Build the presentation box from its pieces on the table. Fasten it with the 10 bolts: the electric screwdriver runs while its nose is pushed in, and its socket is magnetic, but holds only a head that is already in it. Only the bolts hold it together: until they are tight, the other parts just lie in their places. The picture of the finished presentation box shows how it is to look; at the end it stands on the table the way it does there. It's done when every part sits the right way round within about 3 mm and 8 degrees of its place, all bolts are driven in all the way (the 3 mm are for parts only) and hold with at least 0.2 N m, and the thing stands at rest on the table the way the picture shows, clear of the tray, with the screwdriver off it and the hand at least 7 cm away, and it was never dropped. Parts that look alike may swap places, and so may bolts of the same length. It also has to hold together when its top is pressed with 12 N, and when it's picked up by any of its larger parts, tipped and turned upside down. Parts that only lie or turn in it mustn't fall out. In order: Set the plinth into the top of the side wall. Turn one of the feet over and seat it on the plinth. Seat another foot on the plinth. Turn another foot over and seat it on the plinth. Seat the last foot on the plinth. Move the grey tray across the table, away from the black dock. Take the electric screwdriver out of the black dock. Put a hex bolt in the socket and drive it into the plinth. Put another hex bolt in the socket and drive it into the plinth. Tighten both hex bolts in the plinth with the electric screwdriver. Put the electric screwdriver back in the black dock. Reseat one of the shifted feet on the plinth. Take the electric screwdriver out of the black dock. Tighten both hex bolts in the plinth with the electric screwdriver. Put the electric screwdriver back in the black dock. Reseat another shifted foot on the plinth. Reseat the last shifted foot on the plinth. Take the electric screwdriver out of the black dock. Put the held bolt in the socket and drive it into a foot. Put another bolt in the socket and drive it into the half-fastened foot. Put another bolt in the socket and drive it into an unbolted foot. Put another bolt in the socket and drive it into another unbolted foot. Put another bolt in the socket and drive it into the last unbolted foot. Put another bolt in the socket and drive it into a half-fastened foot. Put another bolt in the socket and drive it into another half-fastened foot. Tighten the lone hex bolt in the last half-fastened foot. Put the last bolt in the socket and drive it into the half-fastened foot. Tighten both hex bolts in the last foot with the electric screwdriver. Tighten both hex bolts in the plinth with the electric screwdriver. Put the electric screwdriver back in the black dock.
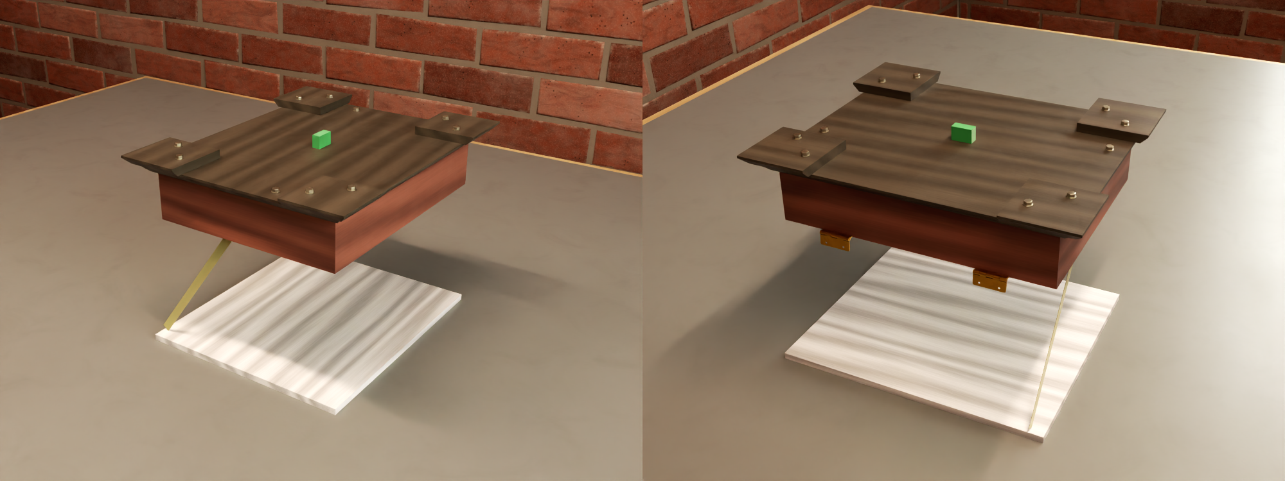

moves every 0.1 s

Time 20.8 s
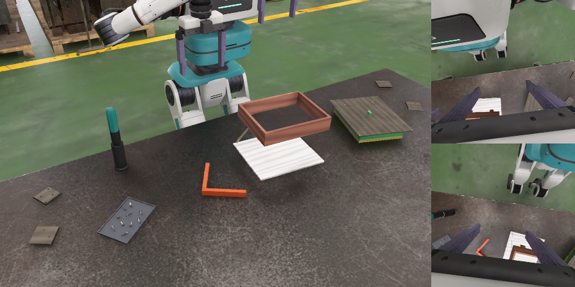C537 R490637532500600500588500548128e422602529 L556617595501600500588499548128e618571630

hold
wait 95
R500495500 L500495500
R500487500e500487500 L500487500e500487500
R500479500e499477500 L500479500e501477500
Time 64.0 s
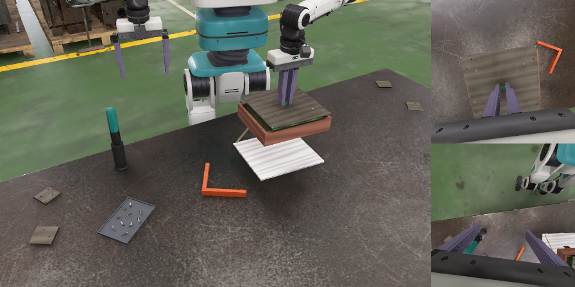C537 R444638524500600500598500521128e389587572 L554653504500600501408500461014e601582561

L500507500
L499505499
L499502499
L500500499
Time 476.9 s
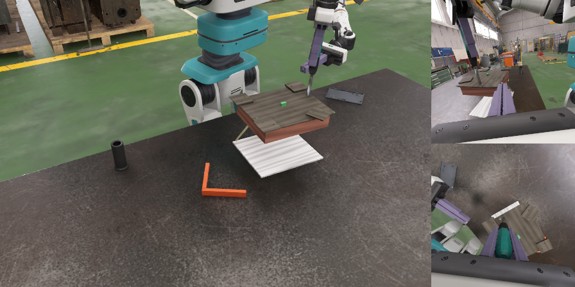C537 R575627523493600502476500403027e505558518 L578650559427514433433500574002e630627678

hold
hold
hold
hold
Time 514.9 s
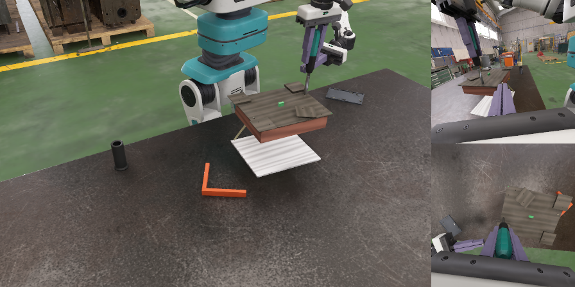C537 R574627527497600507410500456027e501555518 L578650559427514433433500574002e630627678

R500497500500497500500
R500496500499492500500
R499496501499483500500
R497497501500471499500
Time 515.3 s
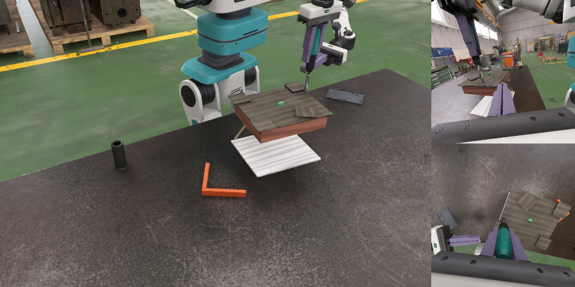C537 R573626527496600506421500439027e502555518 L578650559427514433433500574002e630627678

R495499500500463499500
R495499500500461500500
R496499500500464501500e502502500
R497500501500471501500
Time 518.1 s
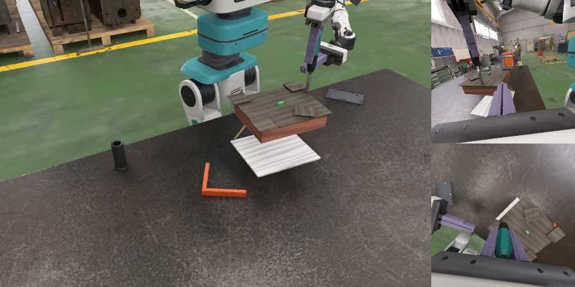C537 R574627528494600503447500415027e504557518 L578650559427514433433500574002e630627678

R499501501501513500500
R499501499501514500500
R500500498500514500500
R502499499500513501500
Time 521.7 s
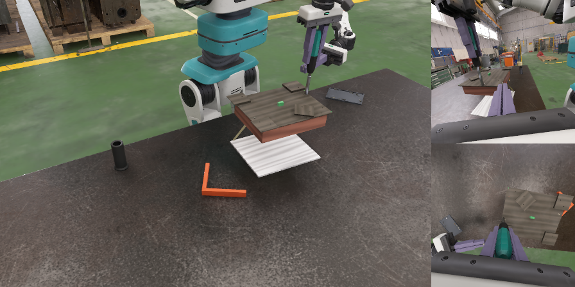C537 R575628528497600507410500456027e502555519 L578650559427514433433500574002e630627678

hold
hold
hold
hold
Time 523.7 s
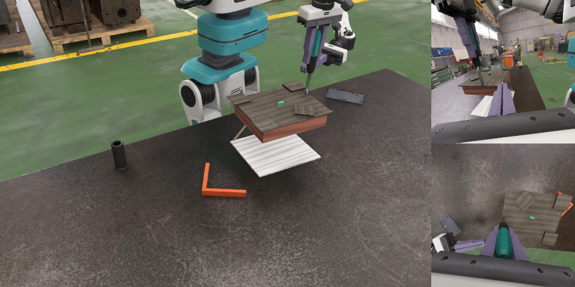C537 R575628528497600507410500456027e503555519 L578650559427514433433500574002e630627678

hold
hold
hold
hold
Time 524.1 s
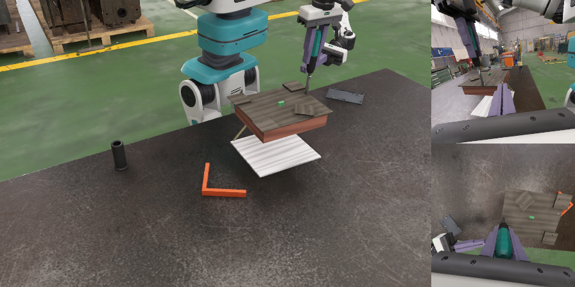C537 R575628528496600507410500456027e503555519 L578650559427514433433500574002e630627678

hold
hold
hold
hold
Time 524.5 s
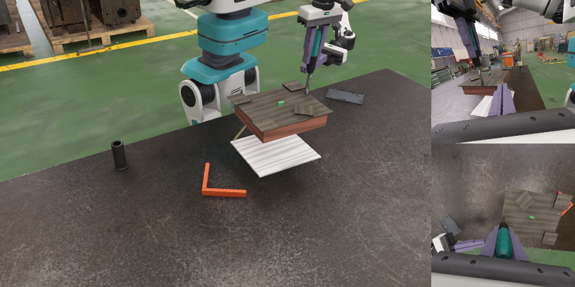C537 R575628528496600507410500456027e503555519 L578650559427514433433500574002e630627678

hold
hold
hold
hold
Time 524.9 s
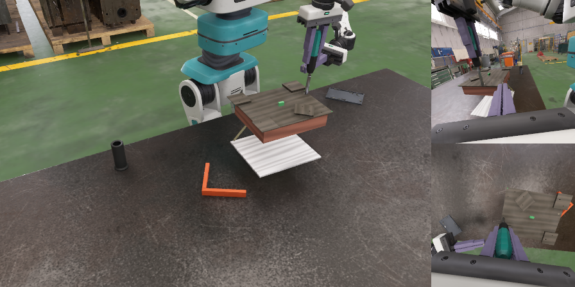C537 R575628528497600507410500456027e503555519 L578650559427514433433500574002e630627678

hold
hold
hold
hold
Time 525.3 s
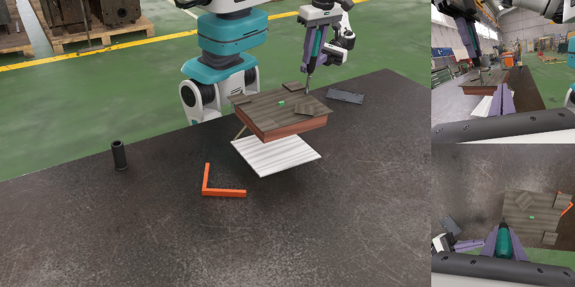C537 R575628528496600507410500456027e503555519 L578650559427514433433500574002e630627678

hold
hold
hold
hold
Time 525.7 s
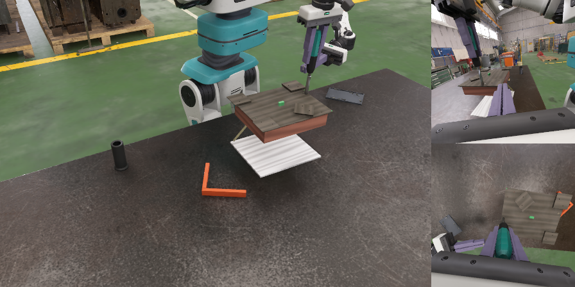C537 R575628528496600507410500456027e503555519 L578650559427514433433500574002e630627678

hold
hold
hold
hold
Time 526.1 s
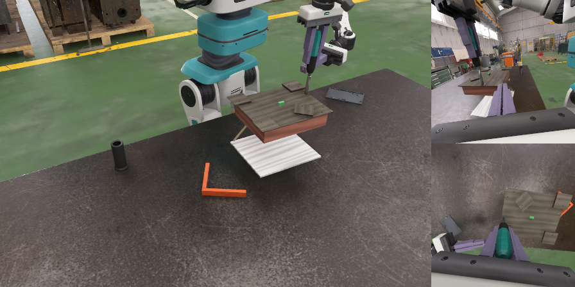C537 R575628528496600507410500456027e503555519 L578650559427514433433500574002e630627678

hold
hold
hold
hold
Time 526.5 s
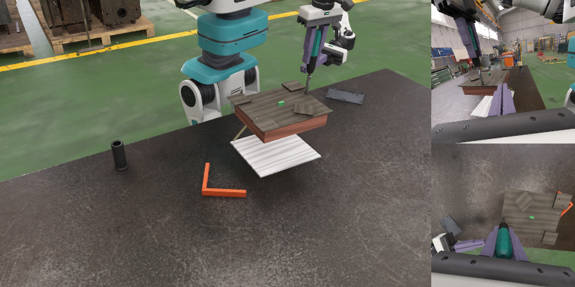C537 R575628528496600507410500456027e503555519 L578650559427514433433500574002e630627678

hold
hold
hold
hold
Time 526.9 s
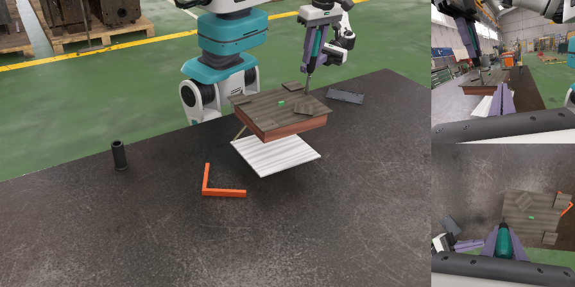C537 R575628528496600507410500456027e503555519 L578650559427514433433500574002e630627678

hold
hold
hold
hold
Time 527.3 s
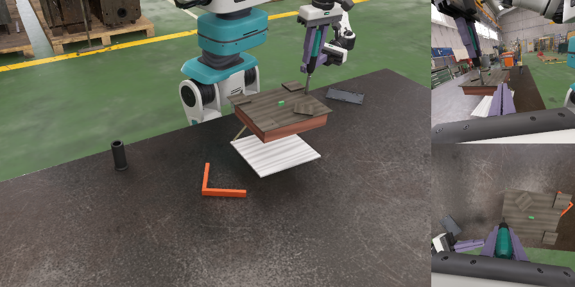C537 R575628528496600507410500456027e503555519 L578650559427514433433500574002e630627678

hold
hold
hold
hold
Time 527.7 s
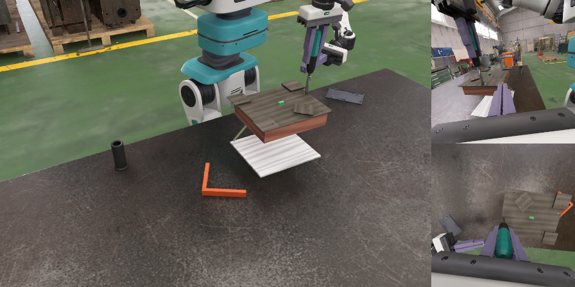C537 R575628528496600507410500456027e503555519 L578650559427514433433500574002e630627678

hold
hold
hold
hold
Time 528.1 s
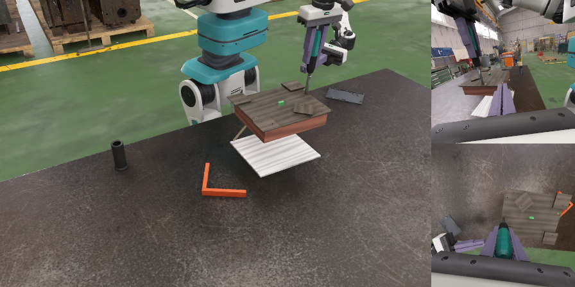C537 R575628528496600507410500456027e503555519 L578650559427514433433500574002e630627678

hold
hold
hold
hold
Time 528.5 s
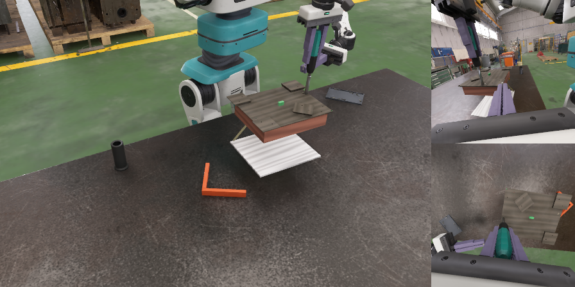C537 R575628528496600507410500456027e503555519 L578650559427514433433500574002e630627678

hold
hold
hold
hold
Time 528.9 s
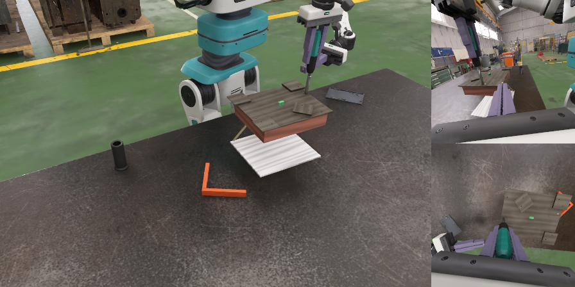C537 R575628528496600507410500456027e503555519 L578650559427514433433500574002e630627678

hold
hold
hold
hold
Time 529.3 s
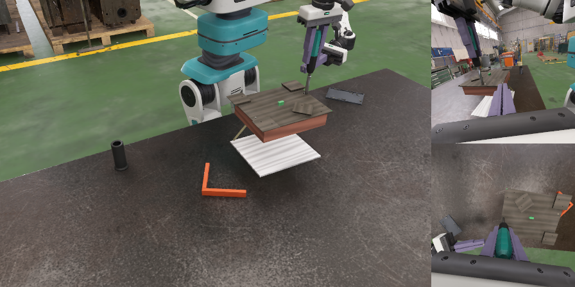C537 R575628528496600507410500456027e503555519 L578650559427514433433500574002e630627678

hold
hold
hold
hold
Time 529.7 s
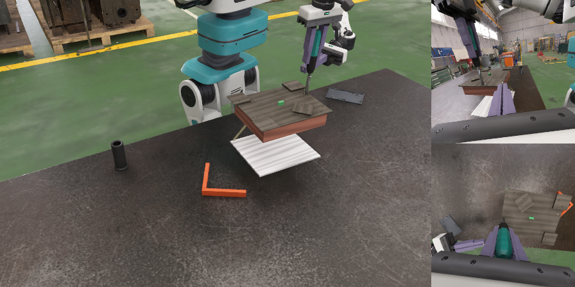C537 R575628528496600507410500456027e503555519 L578650559427514433433500574002e630627678

hold
hold
hold
hold
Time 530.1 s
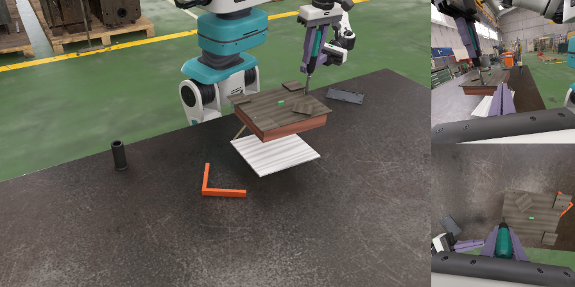C537 R575628528496600507410500456027e503555519 L578650559427514433433500574002e630627678

hold
hold
hold
hold
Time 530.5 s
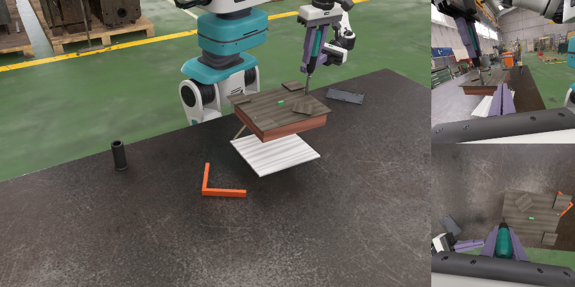C537 R575628528496600507410500456027e503555519 L578650559427514433433500574002e630627678

R500497500
R500495501
R499494502
R498496504
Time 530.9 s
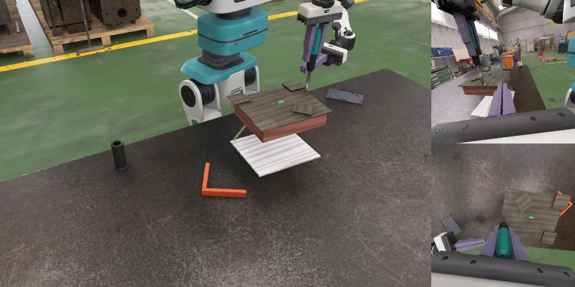C537 R574626528496600507410500456027e502554519 L578650559427514433433500574002e630627678

R495498506
R493499508
R494499507
R497500505
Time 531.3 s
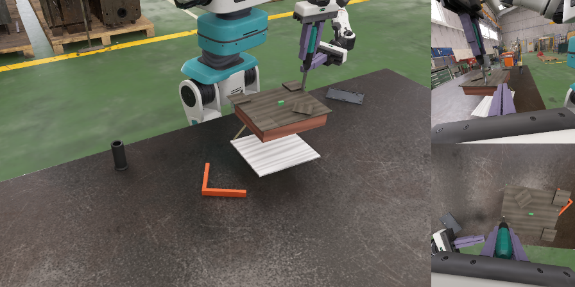C537 R572626531497600507410500456027e500553519 L578650559427514433433500574002e630627678

hold
R500499501
hold
hold
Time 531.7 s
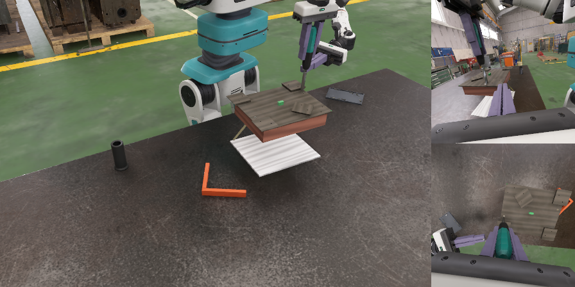C537 R572626532496600507410500456027e500553519 L578650559427514433433500574002e630627678

hold
hold
R501500497
R503500493
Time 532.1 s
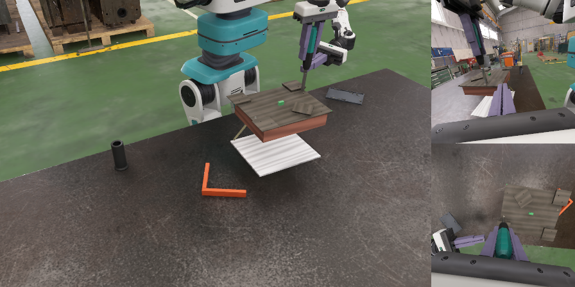C537 R572626531496600507410500456027e500554519 L578650559427514433433500574002e630627678

R503501493
R501502497
R499503500
R499505501
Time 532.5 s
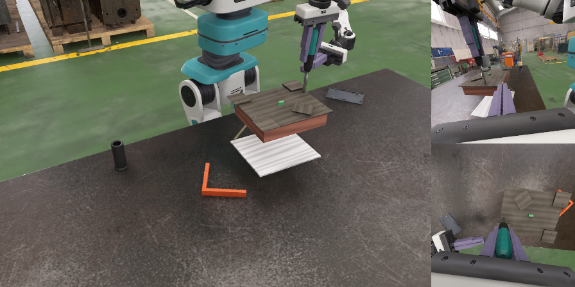C537 R573627529497600507410501456027e501554518 L578650559427514433433500574002e630627678

R499505500
hold
R500504500
R500505501
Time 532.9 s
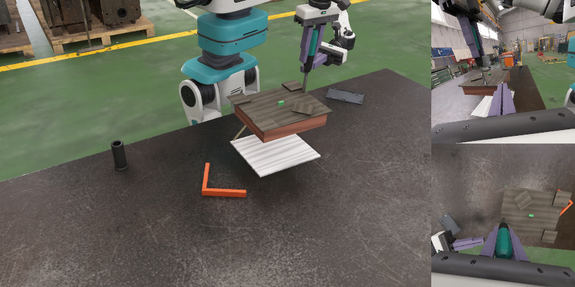C537 R573628530496600506410499456026e501555518 L578650559427514433433500574002e630627678

R500503501
R499504500
hold
R500503499
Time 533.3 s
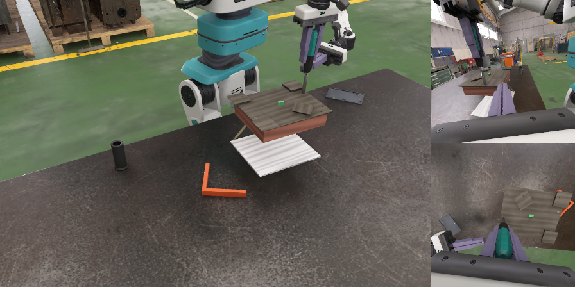C537 R573628530497600506410500456026e500555518 L578650559427514433433500574002e630627678

R501502500
R502503501
hold
R499503501
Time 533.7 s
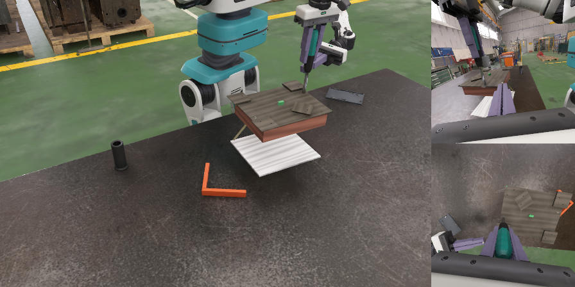C537 R573628530497600507410500456027e501555518 L578650559427514433433500574002e630627678

R499501501
R500499501
hold
R500499500
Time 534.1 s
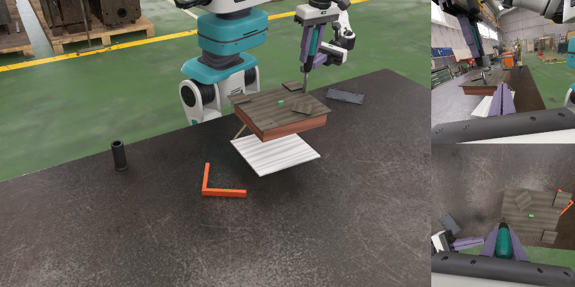C537 R573628530496600507410500456027e501555518 L578650559427514433433500574002e630627678

hold
hold
hold
R501500500500500499500
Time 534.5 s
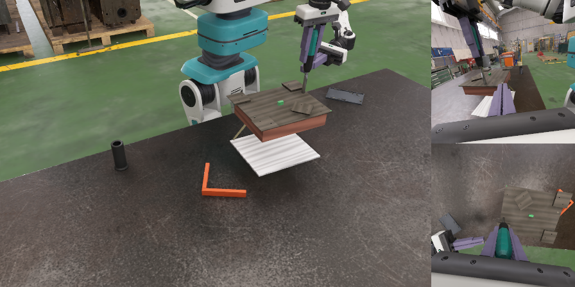C537 R573628530497600508410500456026e501555518 L578650559427514433433500574002e630627678

R501503501
R500507501
R500507500
R500504500
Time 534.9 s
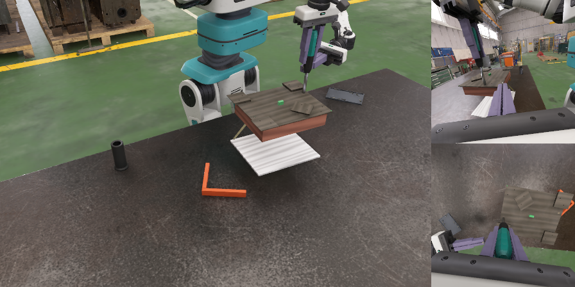C537 R573629530497600507411500455027e501555518 L578650559427514433433500574002e630627678

R500500500
R499498500
R500498500
R500499500
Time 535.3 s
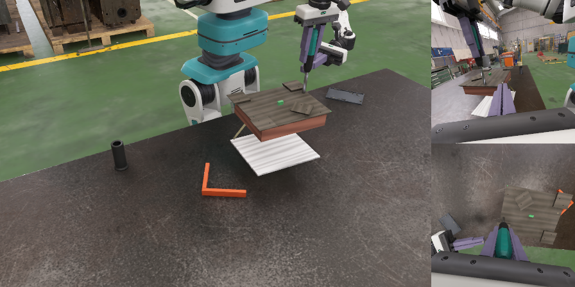C537 R573628530496600506410500456026e501555518 L578650559427514433433500574002e630627678

hold
hold
hold
hold
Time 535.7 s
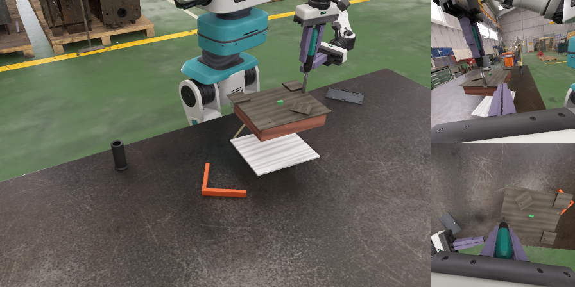C537 R573628530496600508410500456027e501555518 L578650559427514433433500574002e630627678

R500500500
hold
hold
hold
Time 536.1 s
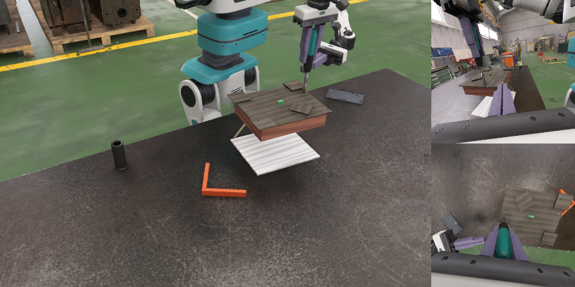C537 R572628530497600509410502456027e500555518 L578650559427514433433500574002e630627678

hold
hold
hold
hold
